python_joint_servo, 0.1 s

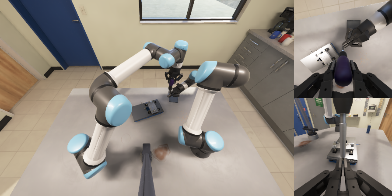R joints -15 31 102 62 47 13, 502 -230 873, -48 84 -24, 87 49 0, 3. L joints 45 37 46 85 90 35, 492 -210 1066, 0 -1 -100, -17 -98 1, 34. Camera -86 -1 1616, 60 -1 -80, -1 -100 0
right.servo_j([-0.268, 0.539, 1.774, 1.081, 0.816, 0.235])
right.gripper.move(0.003)
left.servo_j([0.792, 0.653, 0.806, 1.477, 1.565, 0.618])
left.gripper.move(0.034)

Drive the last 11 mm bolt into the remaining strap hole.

right.servo_j([-0.268, 0.542, 1.769, 1.078, 0.816, 0.235])
right.gripper.move(0.000)
left.servo_j([0.793, 0.659, 0.790, 1.459, 1.567, 0.686])
left.gripper.move(0.025)
